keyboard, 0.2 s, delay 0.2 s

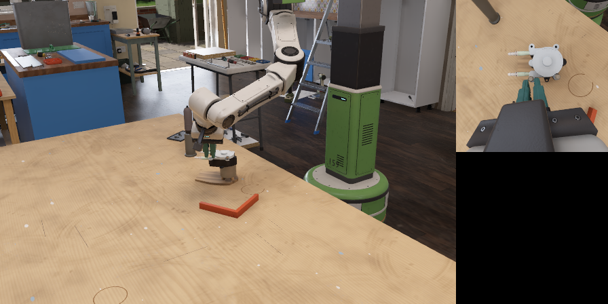R -78 527 1378, 0 86 51, 99 6 -10, 11. Base. Camera 645, -1 36 93, 100 4 0

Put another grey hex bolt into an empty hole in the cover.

> x11
